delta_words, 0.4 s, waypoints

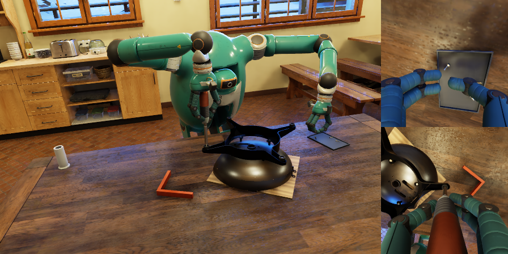R 23 344 853, 0 100 -1, -91 -1 -41, 18, tips 0 -19 146, 12 16 146, -12 17 146. L 536 577 1123, -12 99 -11, 93 15 34, 9, tips 0 14 130, 12 -13 131, -12 -13 131. Base. Camera 614, -3 41 91, 100 8 0

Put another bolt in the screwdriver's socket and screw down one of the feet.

R down 2 close 15t500519492i500488495m500483493 L up 1 open 1t500501500i500499500m500499500 B500500500
